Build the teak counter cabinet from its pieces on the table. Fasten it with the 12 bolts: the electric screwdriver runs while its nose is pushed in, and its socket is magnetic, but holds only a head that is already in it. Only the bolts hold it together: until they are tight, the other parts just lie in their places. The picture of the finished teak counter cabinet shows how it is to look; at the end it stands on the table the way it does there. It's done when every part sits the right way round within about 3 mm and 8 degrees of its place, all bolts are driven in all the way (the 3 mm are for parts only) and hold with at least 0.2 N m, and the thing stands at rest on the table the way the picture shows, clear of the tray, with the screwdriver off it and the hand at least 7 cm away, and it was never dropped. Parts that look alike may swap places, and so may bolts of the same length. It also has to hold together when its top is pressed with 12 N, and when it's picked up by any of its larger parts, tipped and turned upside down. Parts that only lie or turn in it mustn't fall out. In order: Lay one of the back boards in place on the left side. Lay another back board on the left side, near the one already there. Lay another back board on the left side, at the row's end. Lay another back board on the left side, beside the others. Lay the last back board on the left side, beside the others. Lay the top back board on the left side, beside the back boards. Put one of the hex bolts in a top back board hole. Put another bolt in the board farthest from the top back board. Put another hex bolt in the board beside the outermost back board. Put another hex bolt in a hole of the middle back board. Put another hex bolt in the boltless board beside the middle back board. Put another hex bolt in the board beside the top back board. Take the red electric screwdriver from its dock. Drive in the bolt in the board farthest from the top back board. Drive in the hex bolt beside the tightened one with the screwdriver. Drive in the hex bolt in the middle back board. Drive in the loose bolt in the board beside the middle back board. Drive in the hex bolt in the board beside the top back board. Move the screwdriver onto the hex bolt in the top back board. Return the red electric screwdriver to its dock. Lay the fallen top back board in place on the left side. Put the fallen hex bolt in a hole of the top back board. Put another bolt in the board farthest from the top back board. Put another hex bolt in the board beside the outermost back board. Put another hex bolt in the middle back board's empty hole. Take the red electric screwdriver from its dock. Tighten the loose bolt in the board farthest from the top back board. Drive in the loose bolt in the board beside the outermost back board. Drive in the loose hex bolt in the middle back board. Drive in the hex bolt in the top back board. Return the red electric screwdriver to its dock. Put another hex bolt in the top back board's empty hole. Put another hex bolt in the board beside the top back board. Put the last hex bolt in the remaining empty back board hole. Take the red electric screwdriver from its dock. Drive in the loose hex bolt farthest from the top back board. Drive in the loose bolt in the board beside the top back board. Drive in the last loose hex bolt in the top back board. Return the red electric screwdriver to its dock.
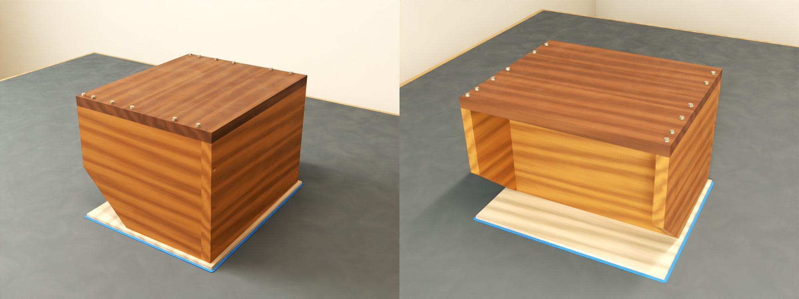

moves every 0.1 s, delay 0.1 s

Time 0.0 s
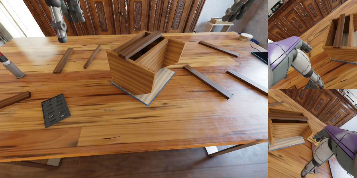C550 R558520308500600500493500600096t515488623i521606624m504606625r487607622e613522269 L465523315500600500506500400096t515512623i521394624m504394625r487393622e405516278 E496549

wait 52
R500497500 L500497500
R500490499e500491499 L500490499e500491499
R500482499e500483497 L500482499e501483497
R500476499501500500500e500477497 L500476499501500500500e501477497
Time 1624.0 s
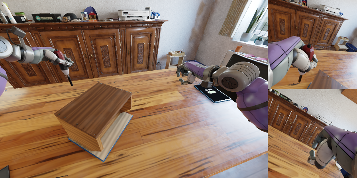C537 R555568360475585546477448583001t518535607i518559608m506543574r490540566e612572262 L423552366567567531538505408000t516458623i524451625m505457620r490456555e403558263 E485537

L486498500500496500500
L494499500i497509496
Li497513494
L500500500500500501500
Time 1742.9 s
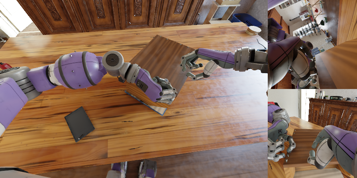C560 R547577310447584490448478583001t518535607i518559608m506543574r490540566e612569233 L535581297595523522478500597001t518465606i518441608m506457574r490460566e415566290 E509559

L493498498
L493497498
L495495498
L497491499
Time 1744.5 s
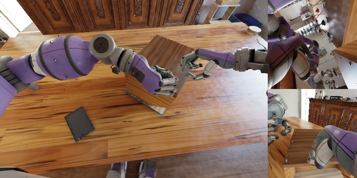C560 R546577310447584490448478583001t518535607i518559608m506543574r490540566e612569233 L532566296595523522478500597001t518465606i518441608m506457574r490460566e411559292 E509559

hold
hold
hold
hold
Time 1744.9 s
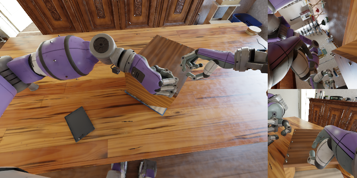C560 R547577310447584490448478583001t518535607i518559608m506543574r490540566e612569233 L532566296595523522478500597001t518465606i518441608m506457574r490460566e411559292 E509559

hold
hold
hold
hold
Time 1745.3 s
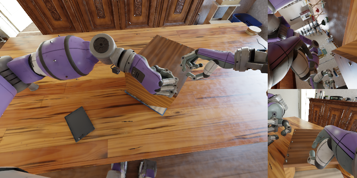C560 R547577310447584490448478583001t518535607i518559608m506543574r490540566e612569233 L532566296595523522478500597001t518465606i518441608m506457574r490460566e411559292 E509559

hold
hold
hold
hold
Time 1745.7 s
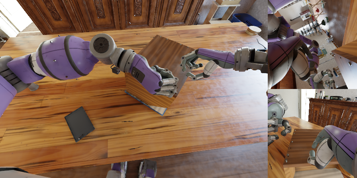C560 R547577310447584490448478583001t518535607i518559608m506543574r490540566e612569233 L532566296595523522478500597001t518465606i518441608m506457574r490460566e411559292 E509559

hold
hold
hold
hold
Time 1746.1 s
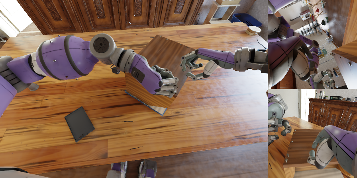C560 R547577310447584490448478583001t518535607i518559608m506543574r490540566e612569233 L532566296595523522478500597001t518465606i518441608m506457574r490460566e411559292 E509559

hold
hold
hold
hold
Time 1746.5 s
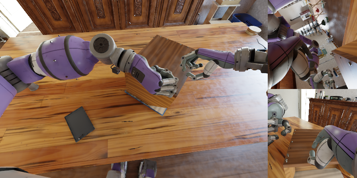C560 R547577310447584490448478583001t518535607i518559608m506543574r490540566e612569233 L532566296595523522478500597001t518465606i518441608m506457574r490460566e411559292 E509559

hold
hold
hold
hold
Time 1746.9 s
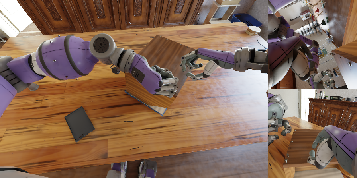C560 R547577310447584490448478583001t518535607i518559608m506543574r490540566e612569233 L532566296595523522478500597001t518465606i518441608m506457574r490460566e411559292 E509559

hold
hold
hold
hold
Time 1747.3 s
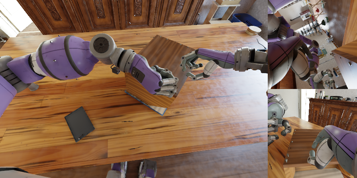C560 R547577310447584490448478583001t518535607i518559608m506543574r490540566e612569233 L532566296595523522478500597001t518465606i518441608m506457574r490460566e411559292 E509559

hold
hold
hold
hold
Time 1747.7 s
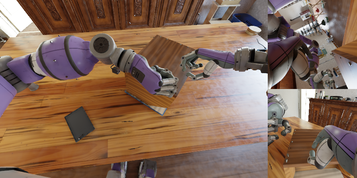C560 R547577310447584490448478583001t518535607i518559608m506543574r490540566e612569233 L532566296595523522478500597001t518465606i518441608m506457574r490460566e411559292 E509559

hold
hold
hold
hold
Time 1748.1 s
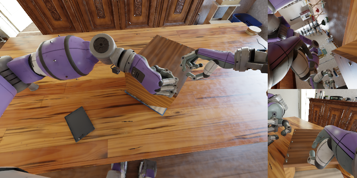C560 R547577310447584490448478583001t518535607i518559608m506543574r490540566e612569233 L532566296595523522478500597001t518465606i518441608m506457574r490460566e411559292 E509559

hold
hold
hold
hold
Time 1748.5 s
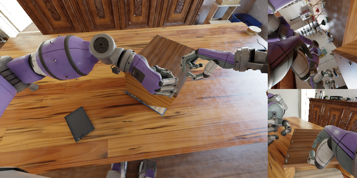C560 R547577310447584490448478583001t518535607i518559608m506543574r490540566e612569233 L532566296595523522478500597001t518465606i518441608m506457574r490460566e411559292 E509559

hold
hold
hold
hold
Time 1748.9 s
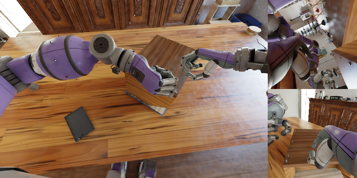C560 R547577310447584490448478583001t518535607i518559608m506543574r490540566e612569233 L532566296595523522478500597001t518465606i518441608m506457574r490460566e411559292 E509559

hold
hold
hold
hold
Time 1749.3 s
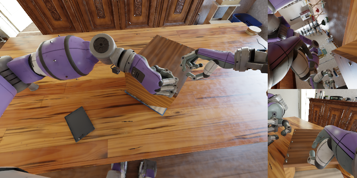C560 R547577310447584490448478583001t518535607i518559608m506543574r490540566e612569233 L532566296595523522478500597001t518465606i518441608m506457574r490460566e411559292 E509559

R500499500
R500494500
R500489499
R500488499
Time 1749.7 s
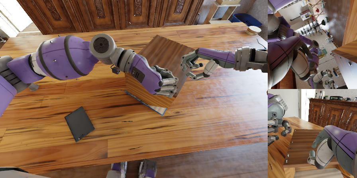C560 R546576310447584490448477583001t518535607i518559608m506543574r490540566e612569233 L532566296595523522478500597001t518465606i518441608m506457574r490460566e411559292 E509559

R500490500
R500494501
hold
R500500500
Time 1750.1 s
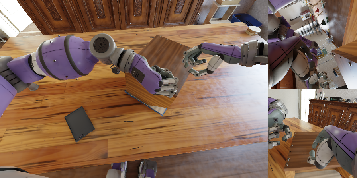C560 R547572310447584490448478582001t518535607i518559608m506543574r490540566e613568234 L532566296595523522478500597001t518465606i518441608m506457574r490460566e411559292 E509559

hold
hold
hold
B500498502
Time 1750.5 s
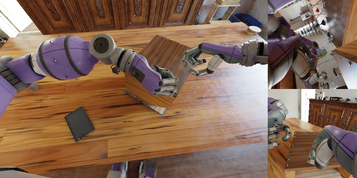C560 R546572310447584490448478582001t518535607i518559608m506543574r490540566e613568235 L532566296595523522478500597001t518465606i518441608m506457574r490460566e411559292 E509559

B500493505
B499488508
B499483511
B499479514
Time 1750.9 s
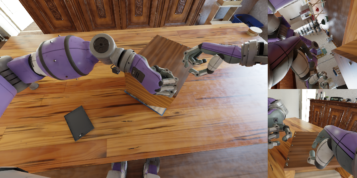C560 R547572310447584490448478583001t518535607i518559608m506543574r490540566e613568234 L532566296595523522478500597001t518465606i518441608m506457574r490460566e411559292 E509559

B498475517
B498471520
B498468522
B498465524
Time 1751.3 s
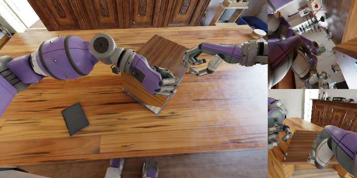C560 R547572310447584490448478583001t518535607i518559608m506543574r490540566e613568234 L532566296595523522478500597001t518465606i518441608m506457574r490460566e411559292 E509559

B498464525
B499464525
B499464524
B498465524
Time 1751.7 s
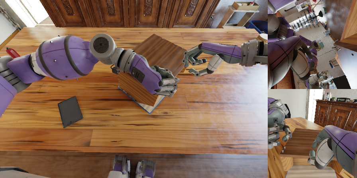C560 R546572310447584490448478582001t518535607i518559608m506543574r490540566e613568235 L532566296595523522478500597001t518465606i518441608m506457574r490460566e411559292 E509559

B498466524
B498468522
B498471520
B499475518
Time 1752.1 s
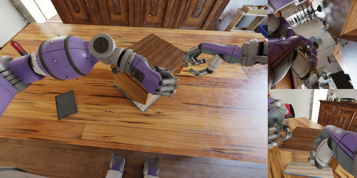C560 R546572310447584490448478582001t518535607i518559608m506543574r490540566e613568235 L532566296595523522478500597001t518465606i518441608m506457574r490460566e411559292 E509559

B499478515
B499482512
B499487509
B499493505
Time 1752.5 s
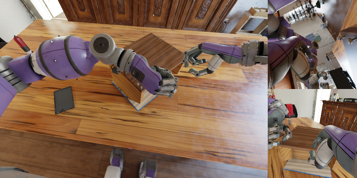C560 R546572310447584490448478583001t518535607i518559608m506543574r490540566e613568234 L532566296595523522478500597001t518465606i518441608m506457574r490460566e411559292 E509559

hold
hold
hold
hold
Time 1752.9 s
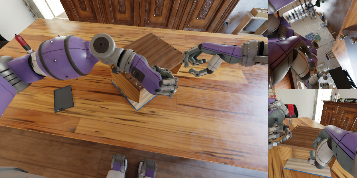C560 R547572310447584490448478582001t518535607i518559608m506543574r490540566e613568235 L532566296595523522478500597001t518465606i518441608m506457574r490460566e411559292 E509559

hold
hold
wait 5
E501499
E514497
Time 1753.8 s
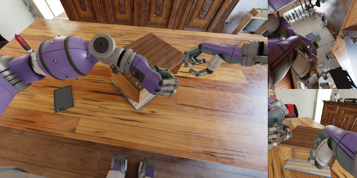C560 R547572310447584490448478583001t518535607i518559608m506543574r490540566e613568234 L532566296595523522478500597001t518465606i518441608m506457574r490460566e411559292 E509559

E541492
E574487
E600482
E610481
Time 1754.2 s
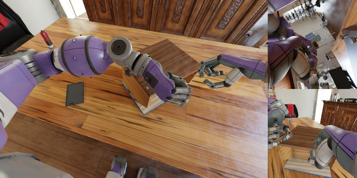C558 R561572300446584500465478591001t518535607i518559608m506543574r490540566e611568212 L543567288597523503497500600001t518465606i518441608m506457574r490460566e424559308 E520557

E599482
E570487
hold
hold
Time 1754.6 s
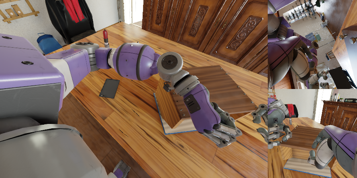C553 R583574270451584521503478597001t518535607i518559608m506543574r490540566e595570170 L562569266591523465536500593001t518465606i518441608m506457574r490460566e460561330 E543553

hold
hold
hold
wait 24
L502496502501499500500
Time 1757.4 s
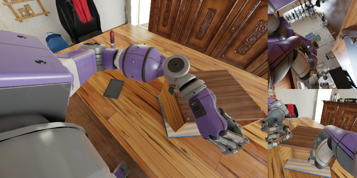C553 R584574267451584523506478597001t518535607i518559608m506543574r490540566e593570167 L563569264590523462539500592001t518465606i518441608m506457574r490460566e463561332 E544552

L505490505503497500500
L509481510506494500500
L513470515509491499500
L516465520509488499500e506458512
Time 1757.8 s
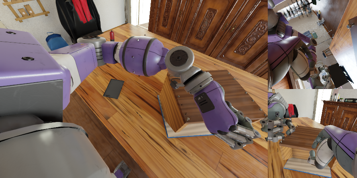C553 R584574267451584523506478597001t518535607i518559608m506543574r490540566e593570167 L566563267592525470533494594001t518465606i518441608m506457574r490460566e465556333 E544552

L518464525508485499500
L517467529506483499500
L514471532504482499500
L511476534501482498500
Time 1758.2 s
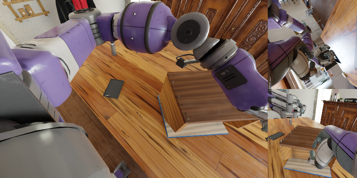C553 R584574267451584523506478597001t518535607i518559608m506543574r490540566e593570167 L574547280596526495510483598001t518465606i518441608m506457574r490460566e466538338 E544552

L509481536498482497500
L507486540496481497500e486483500
L505489543493479497500
L502493545490479496500
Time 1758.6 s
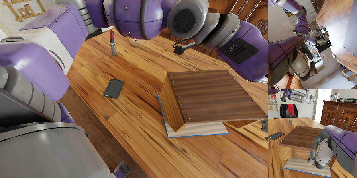C553 R584574267451584523506478597001t518535607i518559608m506543574r490540566e593570167 L578539297595523521481487597001t518465606i518441608m506457574r490460566e461528338 E544552

L498498545488479495500
L494504545486479495500
L491508545485480494500
L488512543484481494500
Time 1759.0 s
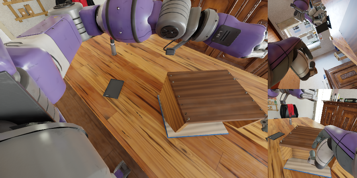C553 R584574267451584523506478597001t518535607i518559608m506543574r490540566e593570167 L576539318586523545452507587001t518465606i518441608m506457574r490460566e454535337 E544552

L485515541483481494500
L481519539482481494500
L478521536481482494500
L475524534480482494500
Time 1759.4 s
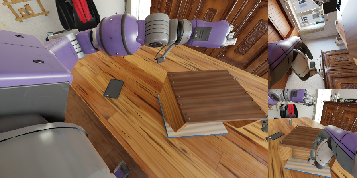C553 R584574267451584523506477597001t518535607i518559608m506543574r490540566e593570167 L568547336574531560432533566001t518465606i518441608m506457574r490460566e446551333 E544552

L473526531480482493500
L471527528480483494500
L471527525481484495500
L471527521481485495500
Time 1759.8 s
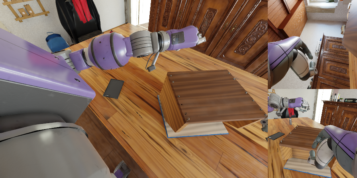C553 R584574267451584523506477597001t518535607i518559608m506543574r490540566e593570167 L556558350561544566424555534001t518465606i518441608m506457574r490460566e436564325 E544552

L469530519480484495500
L466531517480484495500
L464532514480485495500e483524468
L463532511480485495500
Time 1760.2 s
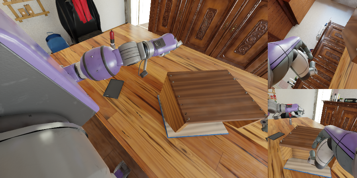C553 R584574267451584523506477597001t518535607i518559608m506543574r490540566e593570167 L541571358550559563425566498001t518465606i518441608m506457574r490460566e428574314 E544552

L462531508480484496500
L462531506481485497500
L462532504481485497500
L461532502481485497500
